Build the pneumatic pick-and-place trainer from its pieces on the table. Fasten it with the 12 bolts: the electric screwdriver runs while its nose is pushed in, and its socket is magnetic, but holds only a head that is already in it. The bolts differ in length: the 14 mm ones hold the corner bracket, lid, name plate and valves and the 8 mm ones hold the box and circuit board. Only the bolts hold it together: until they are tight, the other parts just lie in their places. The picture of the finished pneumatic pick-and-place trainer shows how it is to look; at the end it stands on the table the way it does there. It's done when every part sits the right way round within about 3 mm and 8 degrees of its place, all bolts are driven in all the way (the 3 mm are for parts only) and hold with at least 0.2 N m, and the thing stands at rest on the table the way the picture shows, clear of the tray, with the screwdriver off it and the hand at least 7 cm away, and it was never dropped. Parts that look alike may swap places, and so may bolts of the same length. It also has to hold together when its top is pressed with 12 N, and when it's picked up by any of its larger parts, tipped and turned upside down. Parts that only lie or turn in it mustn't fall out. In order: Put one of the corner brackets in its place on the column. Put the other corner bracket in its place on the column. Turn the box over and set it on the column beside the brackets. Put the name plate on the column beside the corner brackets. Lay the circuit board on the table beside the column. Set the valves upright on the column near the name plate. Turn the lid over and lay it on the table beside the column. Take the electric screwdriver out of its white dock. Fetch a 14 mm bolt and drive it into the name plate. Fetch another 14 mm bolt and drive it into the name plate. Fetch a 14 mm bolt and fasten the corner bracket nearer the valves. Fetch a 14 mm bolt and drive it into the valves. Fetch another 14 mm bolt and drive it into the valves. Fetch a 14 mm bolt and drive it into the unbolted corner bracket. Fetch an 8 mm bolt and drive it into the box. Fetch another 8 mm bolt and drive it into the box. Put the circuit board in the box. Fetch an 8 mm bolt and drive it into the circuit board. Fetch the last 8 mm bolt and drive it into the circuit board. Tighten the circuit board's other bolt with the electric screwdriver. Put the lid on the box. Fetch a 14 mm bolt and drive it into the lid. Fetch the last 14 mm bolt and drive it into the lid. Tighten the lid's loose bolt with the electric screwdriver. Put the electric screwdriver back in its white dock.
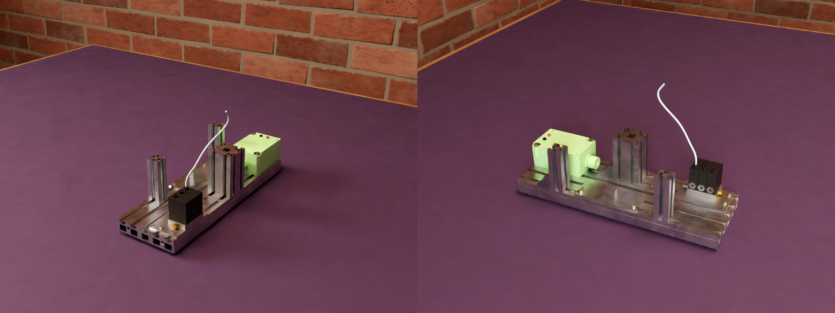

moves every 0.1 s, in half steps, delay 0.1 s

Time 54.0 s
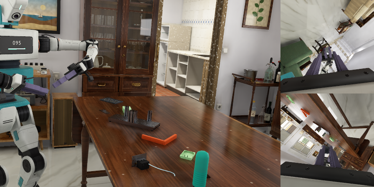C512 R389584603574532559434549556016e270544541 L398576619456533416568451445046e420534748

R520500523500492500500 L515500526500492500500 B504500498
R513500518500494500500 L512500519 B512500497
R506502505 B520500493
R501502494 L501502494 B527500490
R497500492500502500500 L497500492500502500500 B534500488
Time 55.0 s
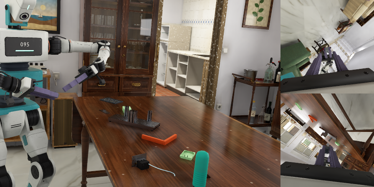C512 R410584580577532555437550559016e289545522 L420576596453533418565450442046e451534720

R498500497500502500500 L498500494501502502500 B565499478
R498500497 B568499477
R498502497 L499500496500502500500 B569498476
R498500497 L496500498 B570498476
R498500497 B570498476
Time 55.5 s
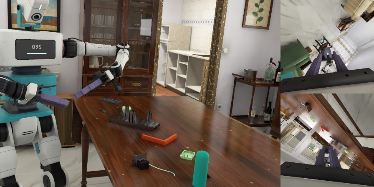C512 R428584551581532548442550565016e301545505 L439576565445533423560451436046e478534690

B570499476
B568499476
B565499477
R501498502 L501500502 B562498479
R502498503 B558499480
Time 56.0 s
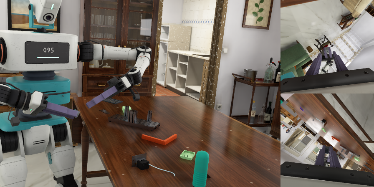C512 R445585515585532541448550570016e315545483 L457576530438533429553451431046e508534649

R502500503 L502500503500498500500 B554499481
R504500505500498500500 L504500505 B548499483
R504500505 L504498505500498500500 B542499486
R504500505 L504498505 B536500488
R504498505500498500500 L503500508500498500500 B529500490
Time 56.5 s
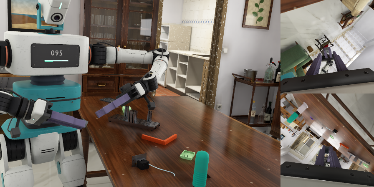C512 R458585487588532535453550573016e327545461 L471576500434533433549451428046e531534615

R506498505 L505500506 B521500492
R506498505500498500500 L505498506499498498500 B513500495
R505500506 L505498506499496498500 B506500498
R508500507500498500500 L506498508 B502500503
R509498508500496500500 L507498510498496501500 B500500508
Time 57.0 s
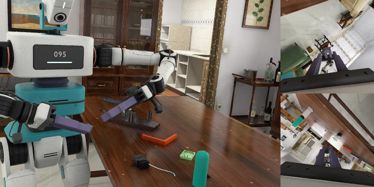C512 R463585480588532535453549573016e330545457 L476576493434533433549451428046e535534610

R514500509500496500500 L511500512498496501500 B501500515
R517500512500494500500 L514500515500494500500 B501500522
R518500514500494500500 L516500515500494500500 B502500528
R518500514500494500500 L515500516500494500500 B502500534
R515500514500496500500 L512500516500496500500 B503500540
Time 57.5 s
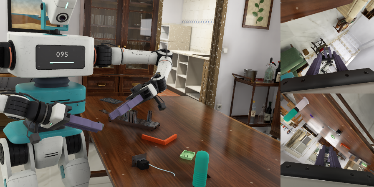C512 R472584487583532545445549567016e343546450 L484576502442533426557450434046e530534624

R515500514500494500500 L513500518500494500500 B503500547
R515500514 L513500518500494500500 B503500552
R513500518500496500500 L511500517500496500500 B503500557
R511500514499496498500 L508500517501496502500 B504500562
R510500513500494500500 L506502515501496502500 B504501566
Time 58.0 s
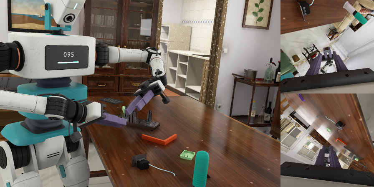C512 R491584505571532563431549553016e374547441 L499576522461533414570450449046e516535652

R510500513500496500500 L508502514500496500500 B504501570
R506500515500496500500 L505500514500496500500 B504500573
R504500512 L503498510500496500500 B504500576
R503500508500498500500 L500500507 B504500579
R503500510 L500500510500498500500 B504500581
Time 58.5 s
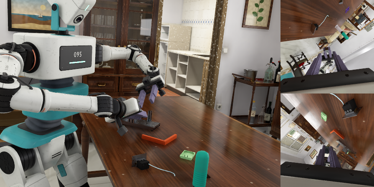C512 R509584534548532582418549529016e416548438 L511576553489533406583451473046e487535681

R503498510500498500500 L500500510 B505500582
R502498506 L500500507500498500500 B505501583
R501500502 B505501583
R500500503 L500500503 B505500583
R498500501 B504500582
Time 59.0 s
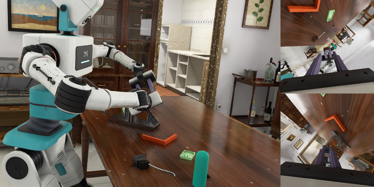C512 R518584574515532593413549498016e469548452 L513576592524533408587451505046e440535704

R500500497 L500500497 B504500581
R499500496 L500500497 B505501579
R501500494 L502500496500502500500 B505501576
R502500493500502500500 L504500492 B504500573
R503500490 L506500491500502500500 B503500570
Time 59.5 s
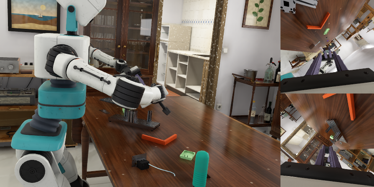C512 R514585606487532594418549472016e502548475 L504576622549533419582451530046e402535708

R503498488500502500500 L504500489500504500500 B504500566
R504500489500504500500 L506500491500504500500 B504500561
R507500490 L509500488500504500500 B503500557
R508500487500504500500 L510500487500504500500 B503500552
R509500486500506500500 L509500488500504500500 B503500546
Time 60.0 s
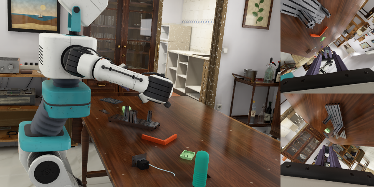C512 R506584626469532589425549456016e519548492 L494576639564533430575451545046e381535705

R511500484 L512500489500504500500 B502500540
R509500483500504500500 L513500488500504500500 B502500534
R509498483500506500500 L514500485500506500500 B501500528
R512500483500506500500 L515500484500506500500 B501500522
R514500482500506500500 L515500484500506500500 B501500515
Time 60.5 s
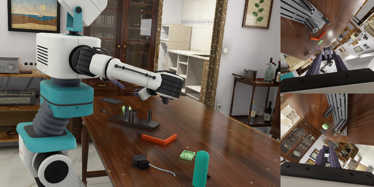C512 R501584636460532586430549449016e530547505 L487576648571533437570451553046e368535701

R514500482500506500500 L516500485500506500500 B501500508
R514500482500506500500 L516500485500506500500
R512500483 L513500488
R509500488500504500500 L510498490502502499500
R504500495
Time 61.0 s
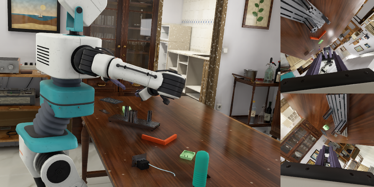C512 R503584633462532587428549451016e530546502 L490576646569533436571451551046e371535702

R500500497 L503500498500502500500
hold
L500500500
hold
hold
hold
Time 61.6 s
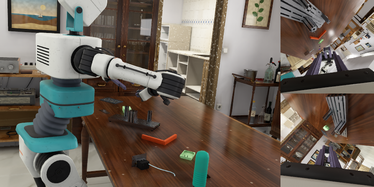C512 R504584633464532587428549452016e529546500 L490576645568533435571451550046e373535703

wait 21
R500504500497500500500 L498502504501500502500
R502510503492498496500 L494504509505502504500
R504522509482494493500 L487508520512506506500
R508538511469492489500 L477518535517510509500
R514554515458490484500 L467526553526512515504
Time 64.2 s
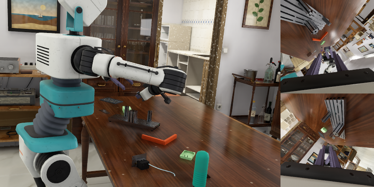C512 R504588634462542583431547445016e531543504 L488577648565539435574450544046e372533703

R518566517449488479500 L458532567536516521500
R521570517442486476500 L451536578541520524500
R525568516439486476500e493434643 L446538584544522525500
R525566516441486475500 L444538588545522526500
R524564515443486475500 L443536591545522526500e516472501
